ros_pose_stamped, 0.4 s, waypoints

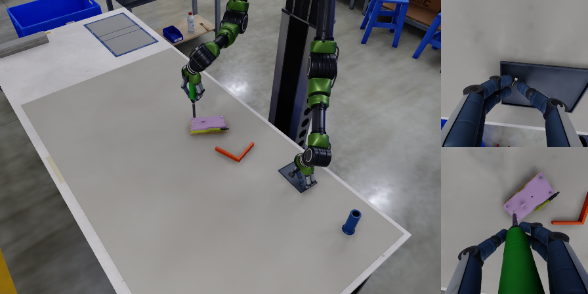R 555 -31 961, 0 2 -100, -39 92 2, 17, tips 0 -17 146, 12 16 147, -12 17 146. L 393 540 782, -11 9 -99, -9 -99 -8, 8, tips 0 13 145, 12 -12 146, -12 -12 147. Base. Camera 1246 1074 1995, -42 -55 -73, -79 61 0
right_pose: {position: {x: 0.5554, y: -0.0309, z: 0.9613}, orientation: {x: -0.197, y: 0.980, z: 0.010, w: 0.004}}
right_gripper: {position: 0.0168}
right_thumb: {thumb_x: 0.0000, thumb_y: -0.0173, thumb_z: 0.1458}
right_index: {index_x: 0.0115, index_y: 0.0159, index_z: 0.1465}
right_middle: {middle_x: -0.0115, middle_y: 0.0172, middle_z: 0.1464}
left_pose: {position: {x: 0.3932, y: 0.5403, z: 0.7825}, orientation: {x: -0.996, y: 0.041, z: 0.059, w: 0.044}}
left_gripper: {position: 0.0079}
left_thumb: {thumb_x: 0.0000, thumb_y: 0.0132, thumb_z: 0.1455}
left_index: {index_x: 0.0115, index_y: -0.0118, index_z: 0.1463}
left_middle: {middle_x: -0.0115, middle_y: -0.0119, middle_z: 0.1469}
base: {forward: 0.0000, left: 0.0000, turn_left: 0.000}

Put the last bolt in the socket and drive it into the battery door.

right_pose: {position: {x: 0.5552, y: -0.0309, z: 0.9622}, orientation: {x: -0.197, y: 0.980, z: 0.011, w: 0.004}}
right_gripper: {position: 0.0018}
right_thumb: {thumb_x: 0.0000, thumb_y: -0.0071, thumb_z: 0.1424}
right_index: {index_x: 0.0115, index_y: 0.0104, index_z: 0.1440}
right_middle: {middle_x: -0.0115, middle_y: 0.0072, middle_z: 0.1434}
left_pose: {position: {x: 0.3932, y: 0.5401, z: 0.7798}, orientation: {x: -0.996, y: 0.040, z: 0.059, w: 0.044}}
left_gripper: {position: 0.0078}
left_thumb: {thumb_x: 0.0000, thumb_y: 0.0132, thumb_z: 0.1454}
left_index: {index_x: 0.0115, index_y: -0.0124, index_z: 0.1471}
left_middle: {middle_x: -0.0115, middle_y: -0.0116, middle_z: 0.1469}
base: {forward: 0.0000, left: -0.0001, turn_left: 0.000}
